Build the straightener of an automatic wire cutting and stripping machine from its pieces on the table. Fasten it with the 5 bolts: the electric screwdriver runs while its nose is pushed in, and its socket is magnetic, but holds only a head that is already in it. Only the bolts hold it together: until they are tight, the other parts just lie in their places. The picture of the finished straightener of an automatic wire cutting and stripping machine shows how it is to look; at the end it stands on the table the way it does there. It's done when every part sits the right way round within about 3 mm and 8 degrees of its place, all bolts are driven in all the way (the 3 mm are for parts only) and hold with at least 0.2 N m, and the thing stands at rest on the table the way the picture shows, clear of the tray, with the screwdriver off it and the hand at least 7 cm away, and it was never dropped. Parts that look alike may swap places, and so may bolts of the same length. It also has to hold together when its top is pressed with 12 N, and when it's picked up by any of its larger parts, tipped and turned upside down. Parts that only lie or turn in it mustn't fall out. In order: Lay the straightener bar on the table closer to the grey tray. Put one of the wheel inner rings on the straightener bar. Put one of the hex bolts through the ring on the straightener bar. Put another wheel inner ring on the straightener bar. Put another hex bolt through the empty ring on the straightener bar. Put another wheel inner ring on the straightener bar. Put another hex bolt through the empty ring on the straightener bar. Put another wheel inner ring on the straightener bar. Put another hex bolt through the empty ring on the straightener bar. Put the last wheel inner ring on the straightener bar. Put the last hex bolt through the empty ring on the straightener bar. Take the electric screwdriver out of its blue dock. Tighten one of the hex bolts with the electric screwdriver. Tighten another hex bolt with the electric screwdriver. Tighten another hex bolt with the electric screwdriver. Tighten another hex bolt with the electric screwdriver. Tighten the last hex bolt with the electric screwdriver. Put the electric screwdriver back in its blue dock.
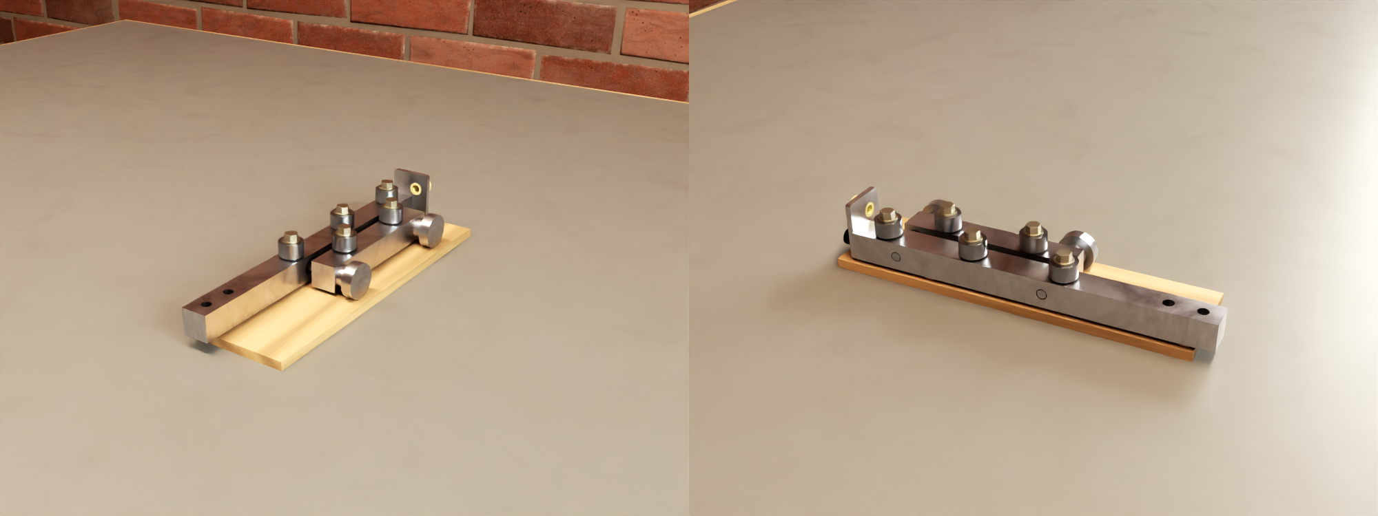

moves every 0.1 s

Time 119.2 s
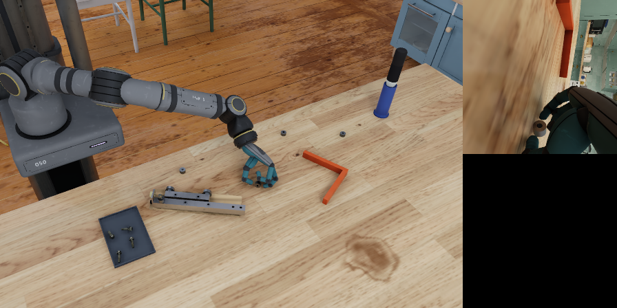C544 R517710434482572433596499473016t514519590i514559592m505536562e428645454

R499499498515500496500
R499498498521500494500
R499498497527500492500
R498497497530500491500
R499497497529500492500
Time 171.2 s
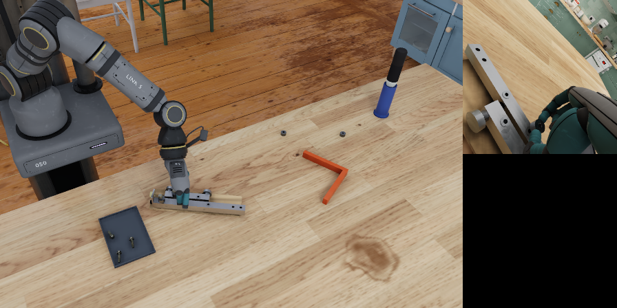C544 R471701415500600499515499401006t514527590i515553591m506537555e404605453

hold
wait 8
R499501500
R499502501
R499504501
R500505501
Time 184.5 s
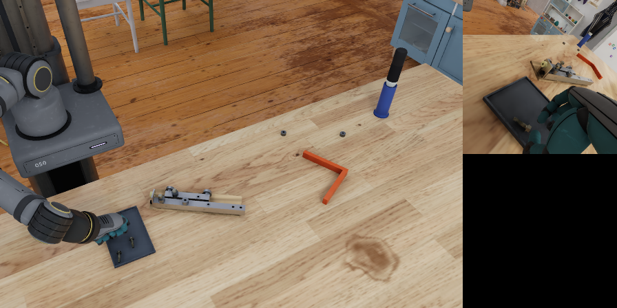C544 R432706392492599513581499558006t515526590i515553591m505536562e354648415

R498500504500500501500
R497501505
R497502505
R497503505
R497504504500499500500
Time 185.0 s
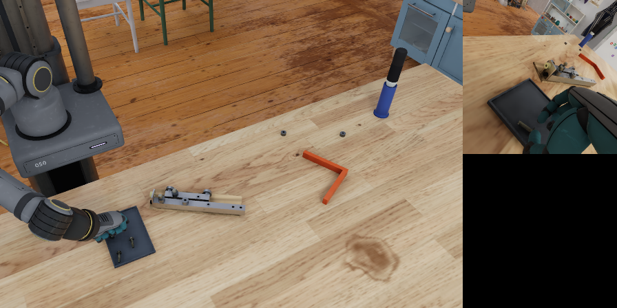C544 R431707394491599512581500558006t515526590i515553591m505536562e353648415

R498505503
R498506502
R499506502
R499506501
R500505500
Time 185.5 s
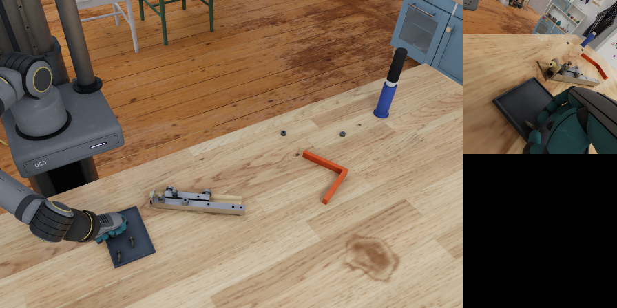C544 R430709395491599512581500559006t515526590i515553591m505536562e352649415

R500504500
R500500500
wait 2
Rt500500501
Rt499500501
hold
R500500500t499500501
R502500501
R504500503
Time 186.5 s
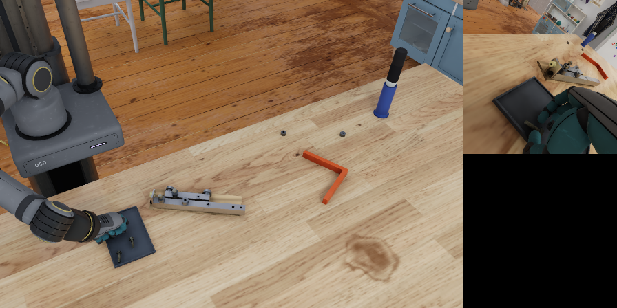C544 R430709395491599512581500559006t514526591i515553591m505536562e352649415

R506500504
R507500505
R507500505t501500500
R506501505
R506501505
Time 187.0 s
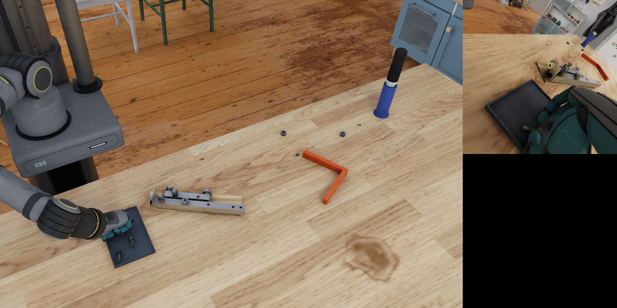C544 R433709397491599512581500559006t515526591i515553591m505536562e353649415

R506500505
R506500504
hold
hold
R499500499
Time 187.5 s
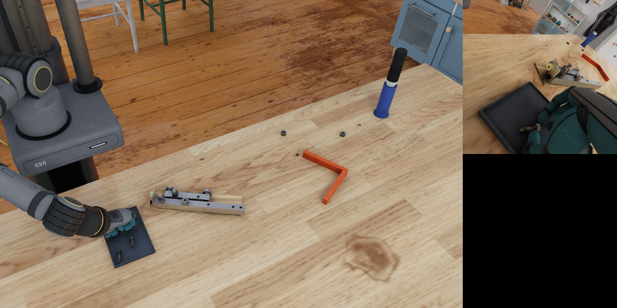C544 R435710398491599512581500559006t515526591i515553591m505536562e354648415

hold
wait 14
R499500500
R499501500
hold
R500502500
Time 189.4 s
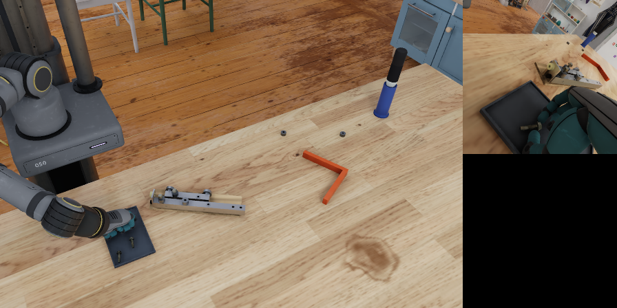C544 R434710398491599512581500559006t515526591i515553591m505536562e354649415

hold
R500502500t500500499
hold
R500501500t500502499i500498499m500501499
Rt500504499i500496499m501500497
hold
Rt500503499m500500497
Rt500503499i500497499m500500497
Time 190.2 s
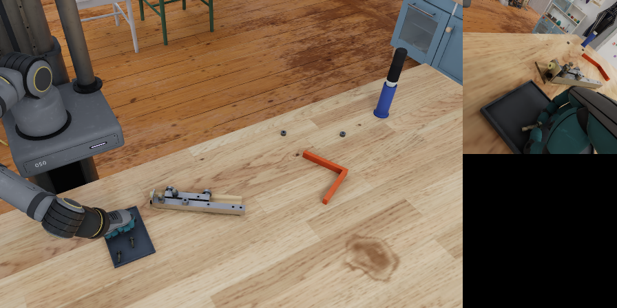C544 R434710398491599512581500559002t515529589i515550590m506536560e354649415

hold
R500501500m500500497
Ri500497499
Rt500502500i500498500m500500497
R499501500t500502500i500498500
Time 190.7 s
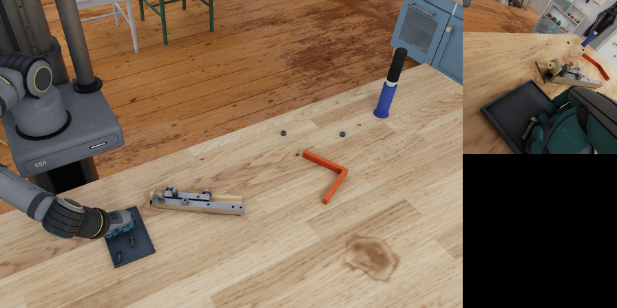C544 R434711398491599512581500559000t515532588i516547590m505536555e354649415

hold
Rt500501501i500500501m500501499
Rt500499501i500501501m500501500
Rt500501500i500499500m500501501
Rt500502500i500498500m500500501
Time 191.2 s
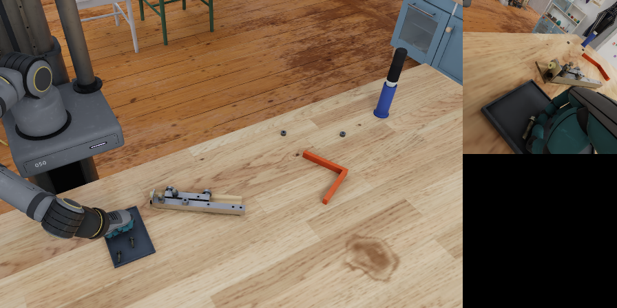C544 R434711398491599512581500559000t515533588i516545590m505537554e354649415

Rm500501500
Rm500500499
Rt500502500i500498500
Rm500500499
R500500500
hold
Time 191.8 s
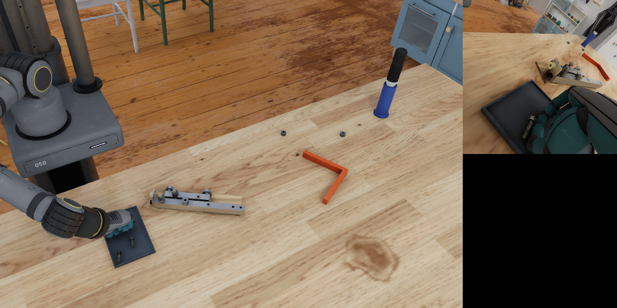C544 R434711398491599512581500559000t515534589i516544590m505538553e354649415

Rt500502499i500498499
R500501500
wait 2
Re524446506
hold
R499500498t500501500i500499500m500500501
Rt500498501i499503501m500500503
